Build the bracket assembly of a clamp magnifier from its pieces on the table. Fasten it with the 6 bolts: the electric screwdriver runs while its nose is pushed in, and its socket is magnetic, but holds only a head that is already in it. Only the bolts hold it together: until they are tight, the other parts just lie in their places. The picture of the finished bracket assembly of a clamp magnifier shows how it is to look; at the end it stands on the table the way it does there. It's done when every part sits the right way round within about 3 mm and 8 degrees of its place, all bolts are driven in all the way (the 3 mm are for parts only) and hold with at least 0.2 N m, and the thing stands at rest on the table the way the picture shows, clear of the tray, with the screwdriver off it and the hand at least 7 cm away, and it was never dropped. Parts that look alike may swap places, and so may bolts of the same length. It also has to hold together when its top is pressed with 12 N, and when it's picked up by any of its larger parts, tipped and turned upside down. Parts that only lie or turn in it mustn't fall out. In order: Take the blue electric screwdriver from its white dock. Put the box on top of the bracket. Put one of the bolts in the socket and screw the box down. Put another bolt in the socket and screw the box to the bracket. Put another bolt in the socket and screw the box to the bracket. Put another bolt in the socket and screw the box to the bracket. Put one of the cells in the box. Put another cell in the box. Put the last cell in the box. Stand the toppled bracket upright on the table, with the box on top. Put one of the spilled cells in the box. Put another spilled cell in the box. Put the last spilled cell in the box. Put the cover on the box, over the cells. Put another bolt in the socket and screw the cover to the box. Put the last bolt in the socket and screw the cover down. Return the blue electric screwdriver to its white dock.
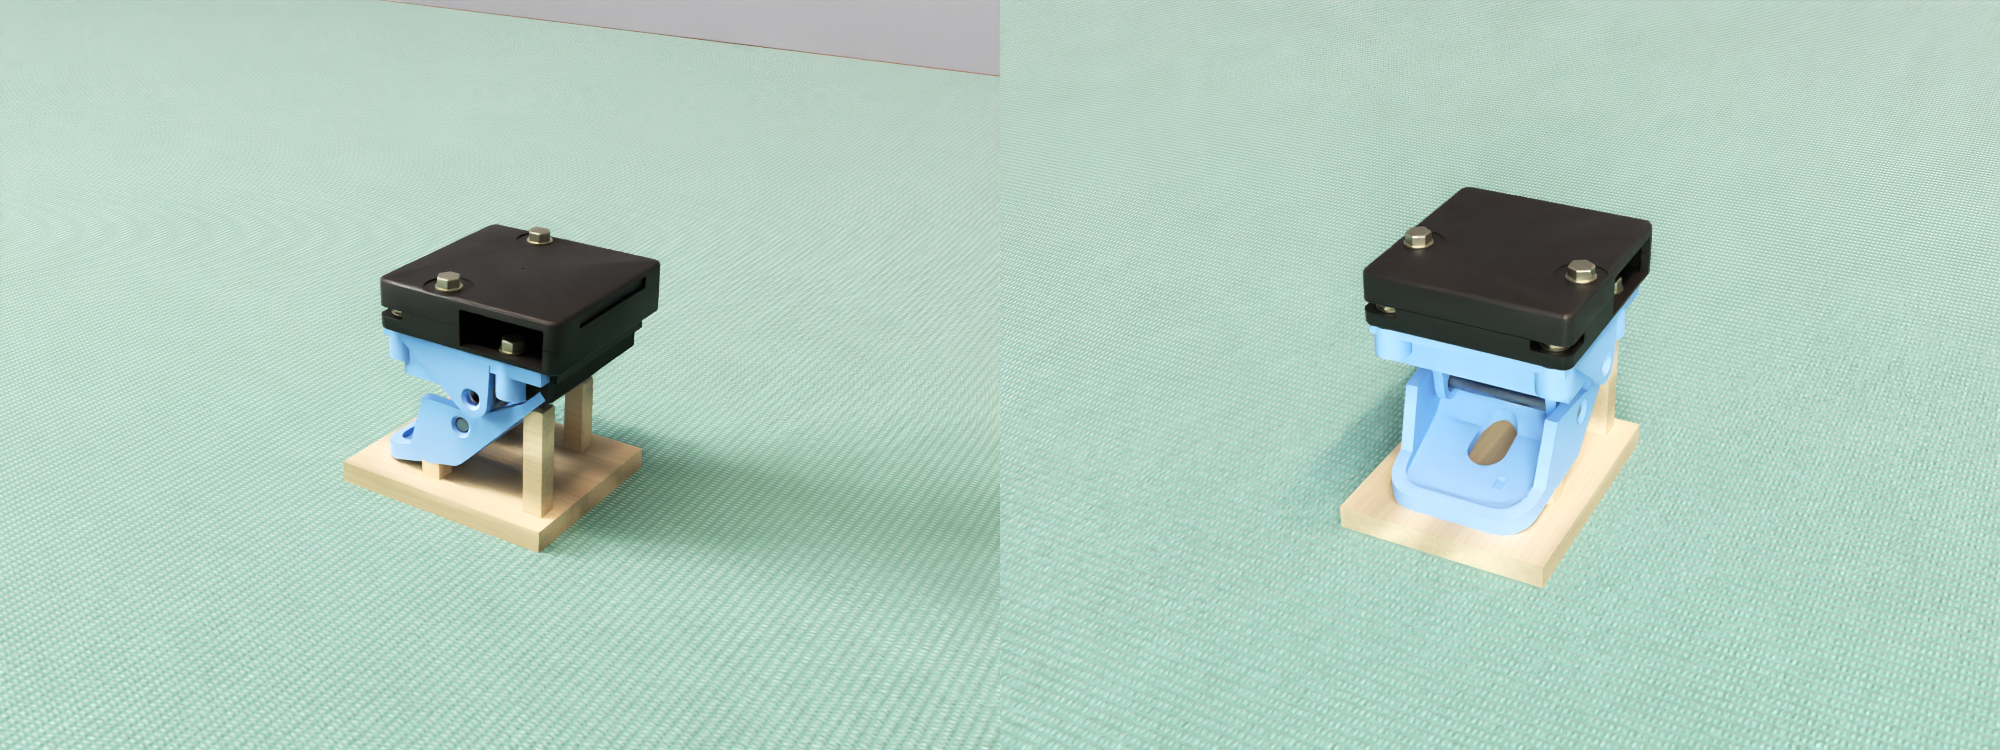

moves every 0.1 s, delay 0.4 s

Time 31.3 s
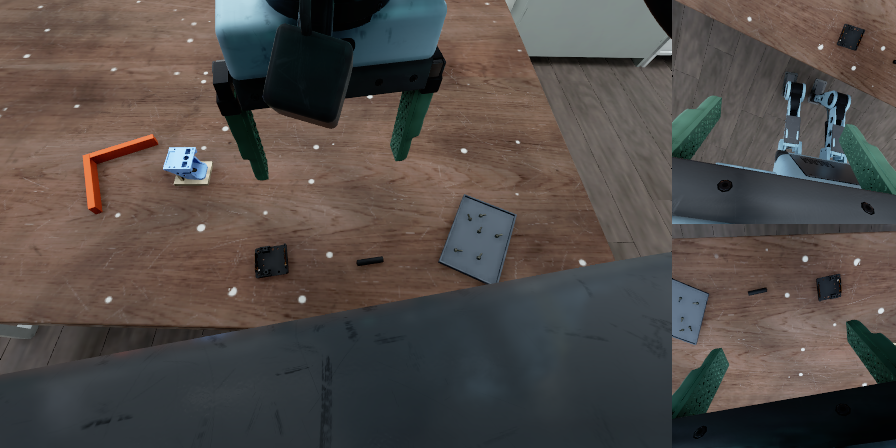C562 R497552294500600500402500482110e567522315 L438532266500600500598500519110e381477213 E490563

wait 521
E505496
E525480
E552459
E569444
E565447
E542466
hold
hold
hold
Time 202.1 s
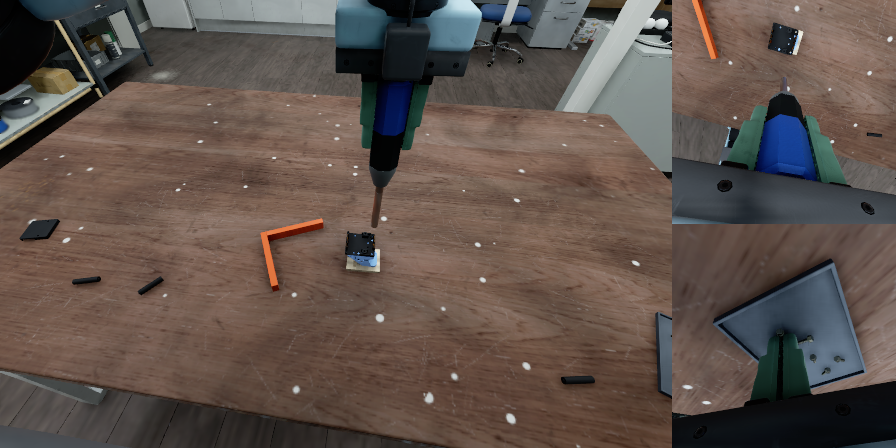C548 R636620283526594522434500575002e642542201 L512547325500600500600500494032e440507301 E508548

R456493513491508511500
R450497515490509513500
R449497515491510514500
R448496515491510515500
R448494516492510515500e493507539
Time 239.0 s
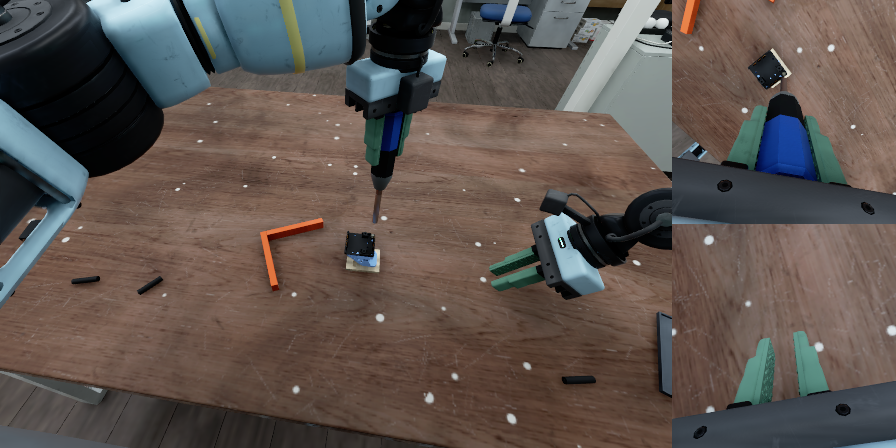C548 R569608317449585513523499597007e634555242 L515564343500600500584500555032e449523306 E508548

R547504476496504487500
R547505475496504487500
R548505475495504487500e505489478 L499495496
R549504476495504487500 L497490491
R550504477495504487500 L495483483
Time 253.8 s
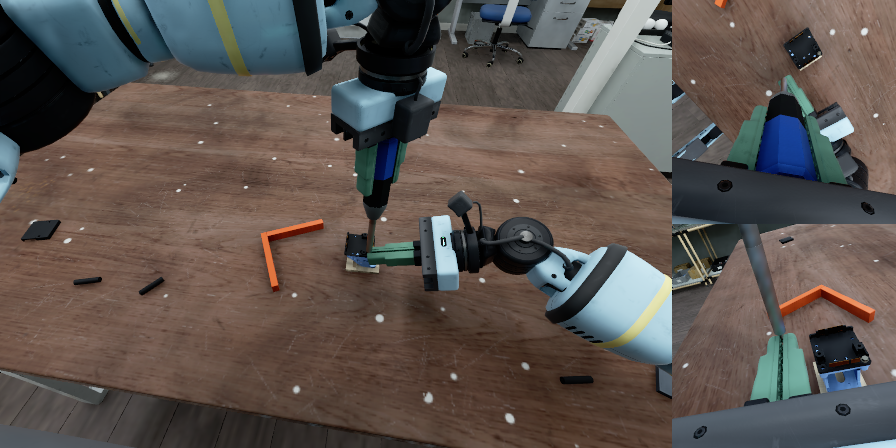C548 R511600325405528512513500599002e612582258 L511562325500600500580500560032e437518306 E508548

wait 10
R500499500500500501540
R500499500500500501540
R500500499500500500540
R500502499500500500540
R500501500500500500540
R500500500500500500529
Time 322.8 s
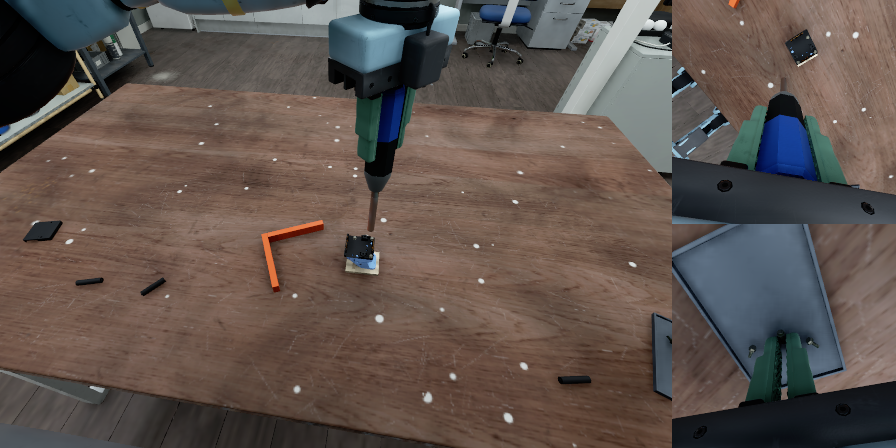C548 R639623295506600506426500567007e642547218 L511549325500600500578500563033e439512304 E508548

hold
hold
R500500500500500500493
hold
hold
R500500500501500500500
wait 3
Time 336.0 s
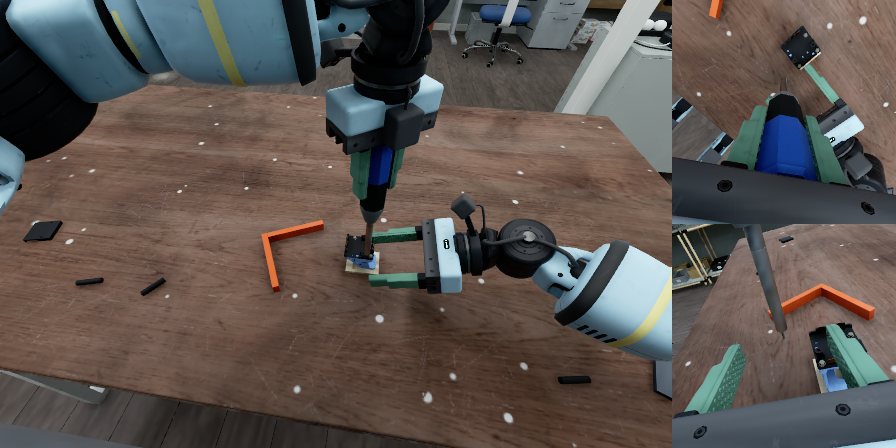C548 R515602325405530513513500599076e616577258 L510564325500600500588500547033e436521307 E508548

R501515519498500485500 L489509518
R489518514499500490500 L489511518
R478522509499500495500 L492513514
R473522505e479506514 L496513507
R475519502 L498512502
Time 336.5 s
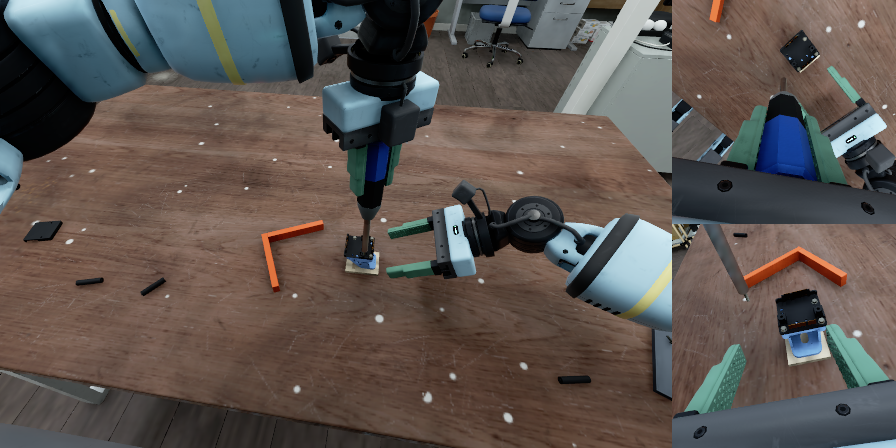C548 R522608334415552511513499599076e613568267 L508565329500600500588500547033e434522307 E508548

R481514502 L499508500
R487510502 L499504499
R491506501 L500501499
R494503501
hold
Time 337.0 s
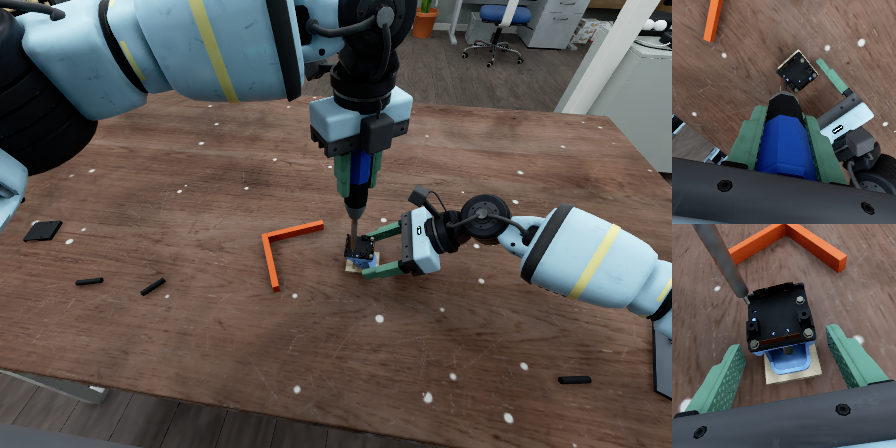C548 R510619337419558510513500599076e602571274 L505572334500600500588500547033e433526308 E508548

hold
R500500499500500500460
R500500499500500500460
R500500500500500499460
R500500500500500499460
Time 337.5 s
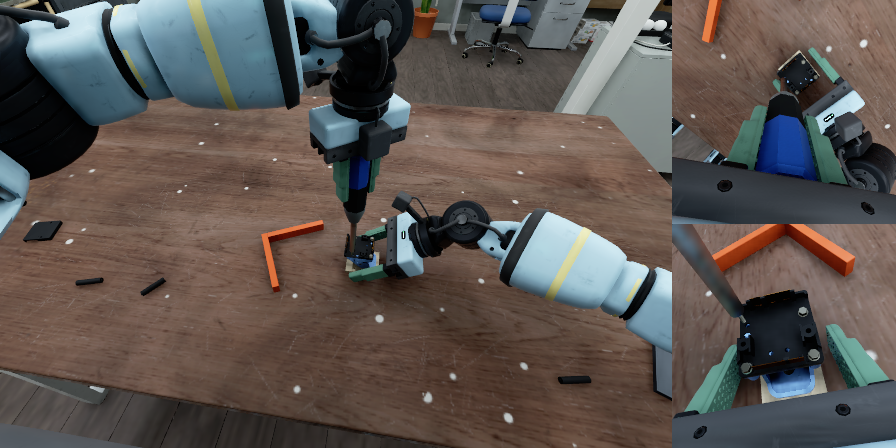C548 R506621338419558511513500599076e600573275 L505573334500600500588500547033e432526308 E508548

R500500500500500500490
R500500500500500500490
R500500500500500500490
hold
hold
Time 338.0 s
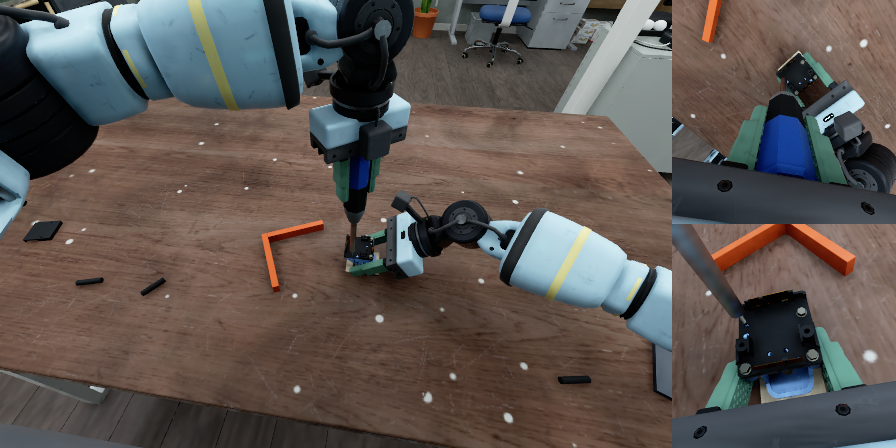C548 R506621338419558511513500599052e600572275 L505573334500600500588500547033e432526308 E508548

hold
hold
hold
hold
hold
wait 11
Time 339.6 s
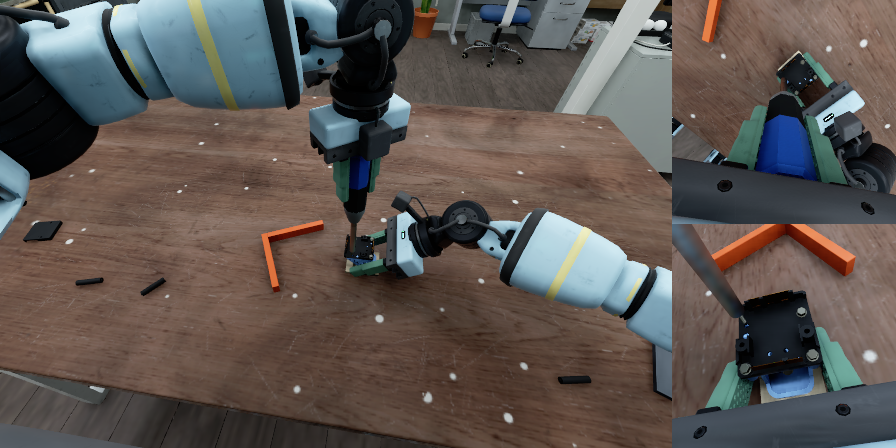C548 R506621338419558511513500599052e600572275 L505573334500600500588500547033e432526308 E508548

hold
hold
hold
hold
hold
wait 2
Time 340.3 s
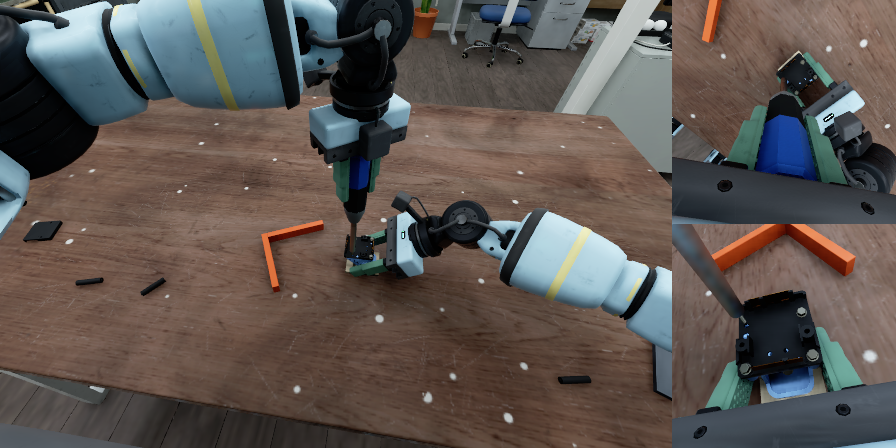C548 R506621338419558511513500599052e600572275 L505573334500600500588500547033e432526308 E508548

hold
L501500500
L501501499
L500501499
L500501500
L500501500
L500502500
L500502500
L500501501
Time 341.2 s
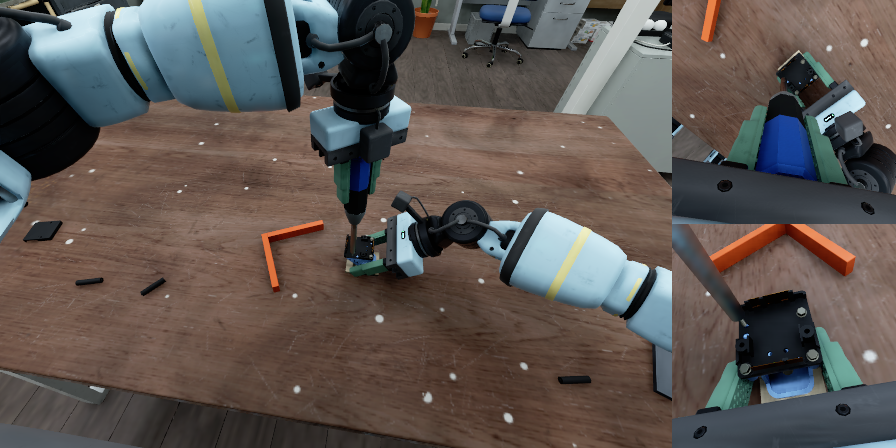C548 R506621338419558511513500599052e600572275 L505574333500600500588500547033e433527308 E508548

hold
L500499500
hold
hold
hold
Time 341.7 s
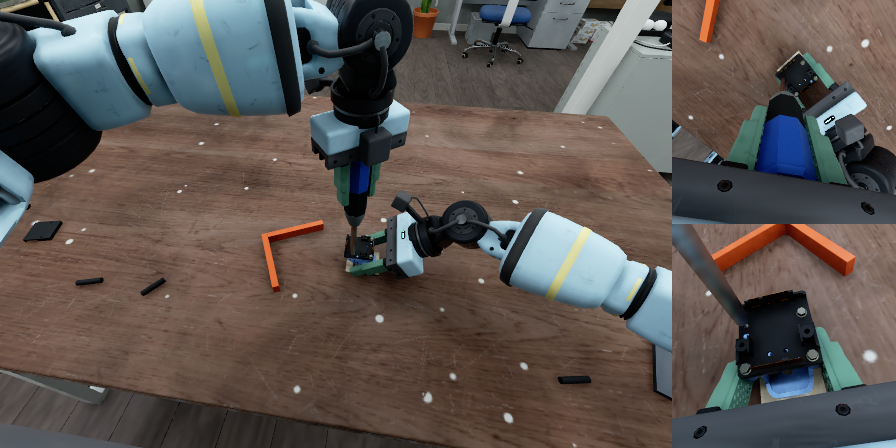C548 R506621338419558511513500599052e600572275 L505575334500600499588500547033e433527308 E508548

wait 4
L500501500
L500503500
L500505500
L500506500
hold
L500504500
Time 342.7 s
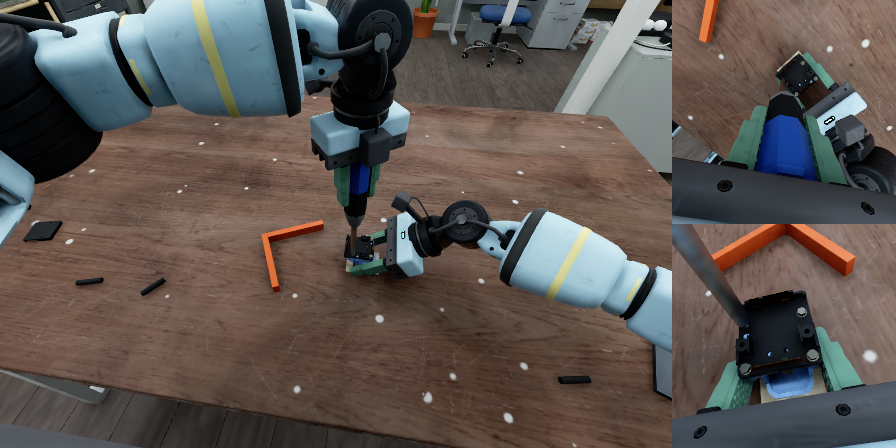C548 R506621338419558511513500599052e600572275 L505576334500600499588500547033e433528308 E508548

R500500500500500500500
L500505500
hold
hold
hold
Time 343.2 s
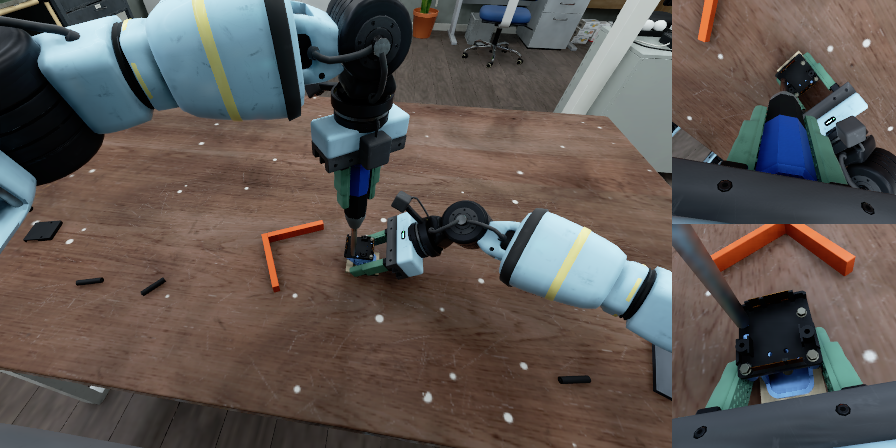C548 R506621338419558511513500599052e600572275 L505577334500600499588500547033e433528308 E508548

hold
L500505500
hold
hold
hold
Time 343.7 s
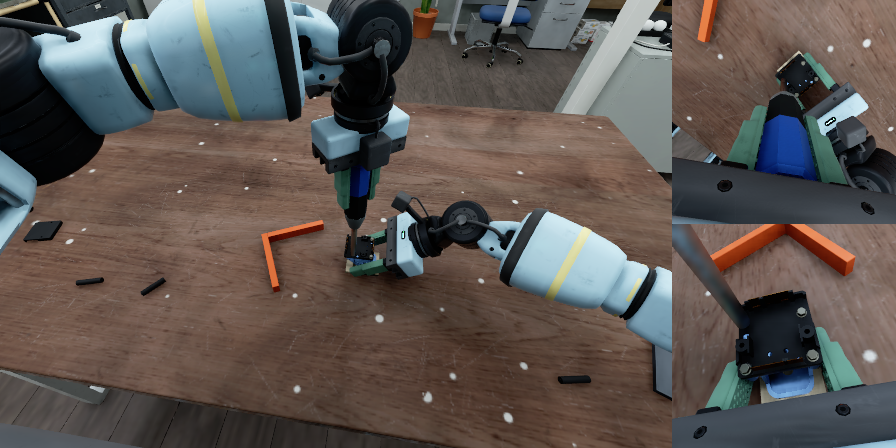C548 R506621338419558511513500599052e600572275 L505577334500600500588500547033e433528308 E508548

hold
L500505501
hold
hold
L500505500501500500500
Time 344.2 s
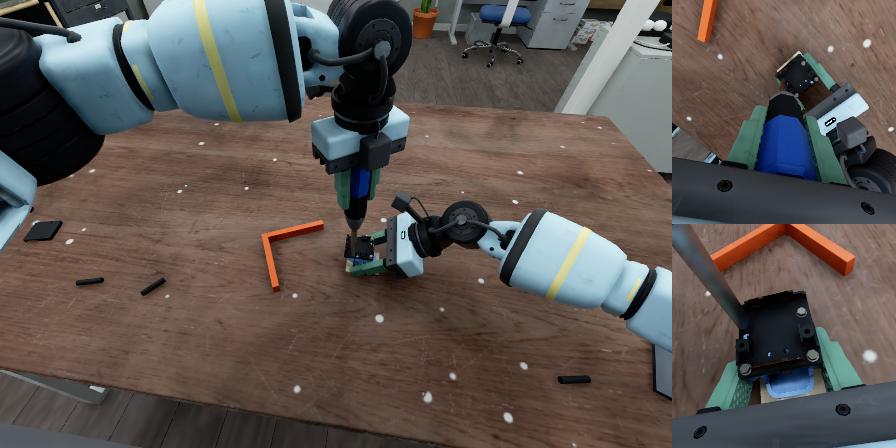C548 R506621338419558511513500599052e600572275 L505577334500600500588500547033e433528308 E508548

hold
hold
hold
L499505501
hold
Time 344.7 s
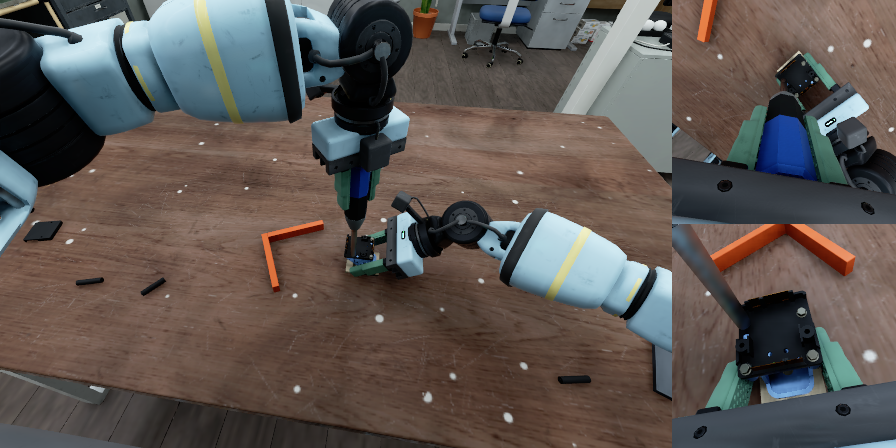C548 R507621338419558511513500599052e600572275 L505577334500600500588500547033e433528308 E508548

hold
L500505501
hold
hold
hold
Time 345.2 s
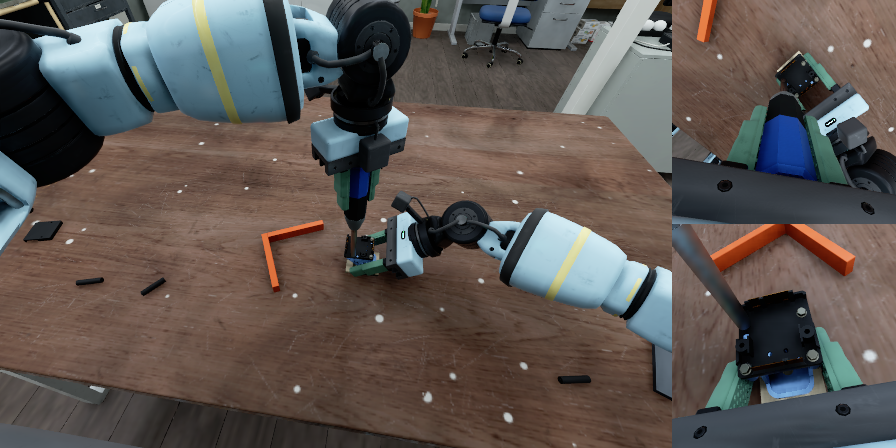C548 R506621338419558511513500599052e600572275 L505578334501600500588500547033e432529308 E508548

L500505500
hold
hold
L499505501
hold
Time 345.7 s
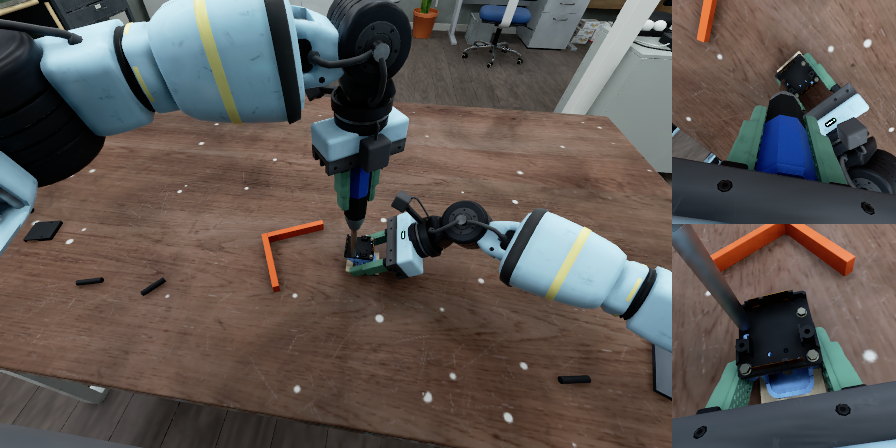C548 R506621338419558511513500599052e600572275 L505578334500600500588500548033e433529308 E508548

hold
L500505501
hold
hold
L500506500
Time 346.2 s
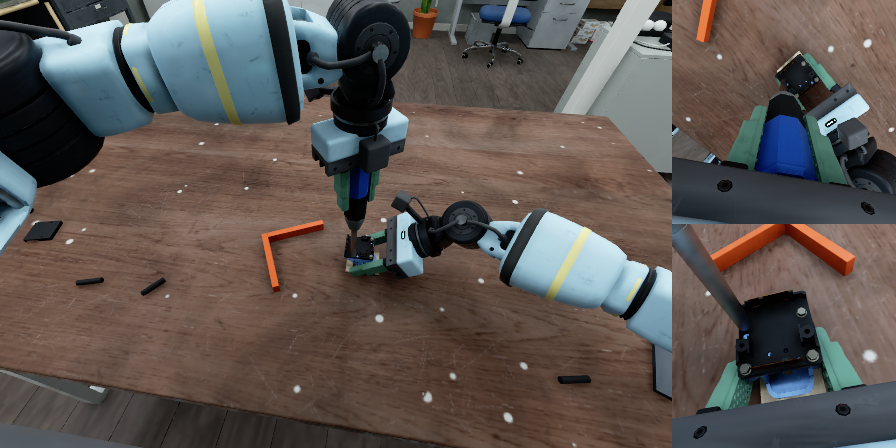C548 R506621338419558511513500599052e600572275 L505578334501600500588500548033e432529308 E508548

hold
L500505501
hold
hold
hold
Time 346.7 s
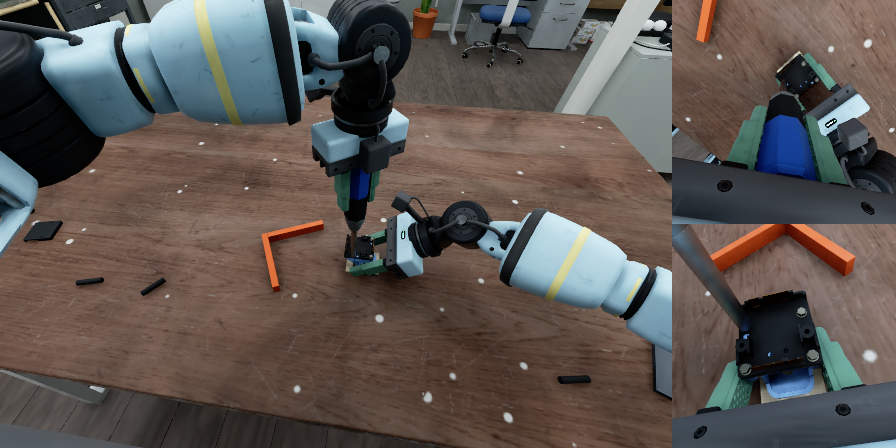C548 R507621338419558511513500599052e600572275 L505578334500600500588500548033e432529308 E508548

hold
hold
hold
hold
Le503538503
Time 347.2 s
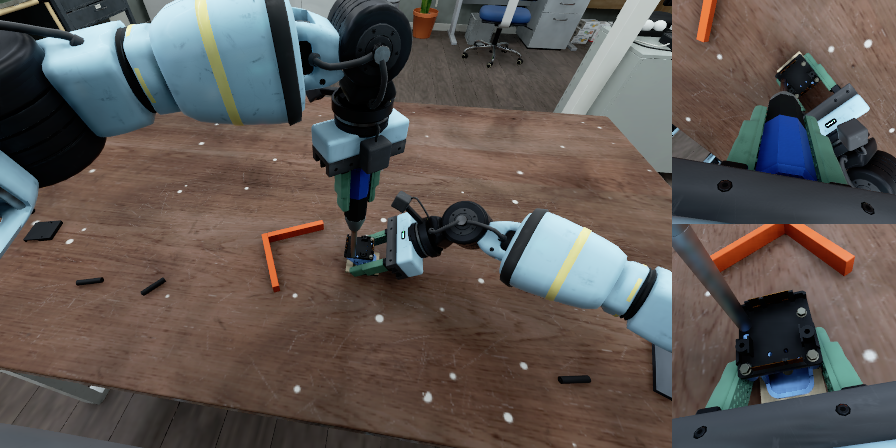C548 R506621338419558511513500599052e600572275 L505578334500600500588500548033e433529308 E508548

hold
hold
L499506501
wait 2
L500504501
L500503501
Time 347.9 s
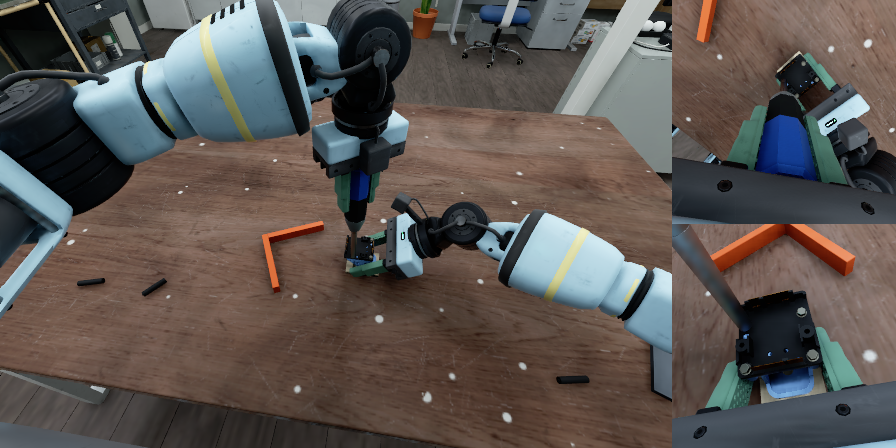C548 R507622338419558511513500599052e600573275 L505579334500600499588500548033e433539309 E508548

L500500501
L500497500
L500493500
L500489500e500489500
L500481500e500480499
R501500499 L500477500
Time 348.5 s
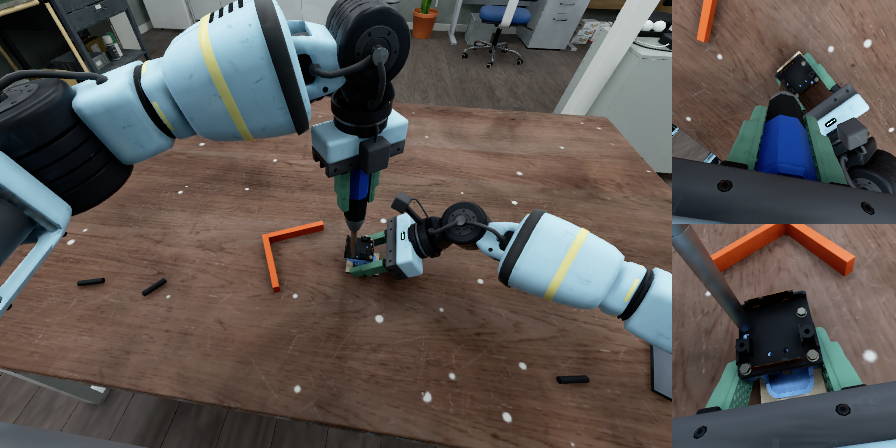C548 R506622338419558511513500599052e600573275 L505578334500600499588500548033e433538309 E508548

L500479500
R500501500 L500488500
L500492500
hold
hold
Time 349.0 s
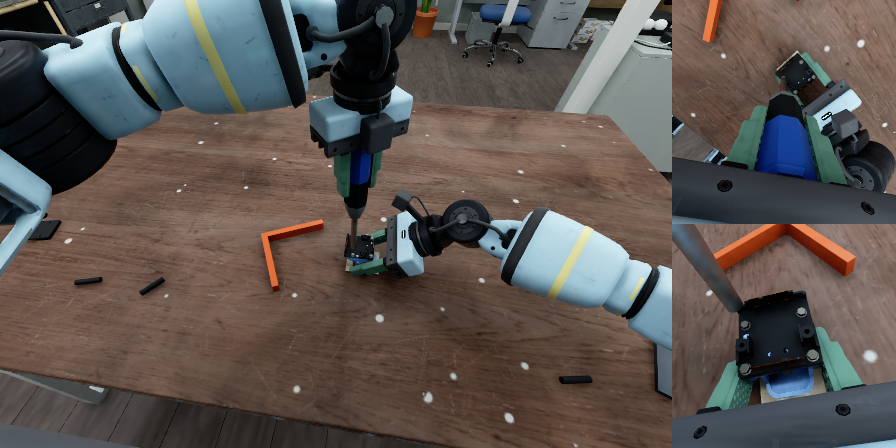C548 R507620338419558511513500599052e600572275 L505568333500600500588500547033e434530308 E508548

hold
hold
hold
hold
hold
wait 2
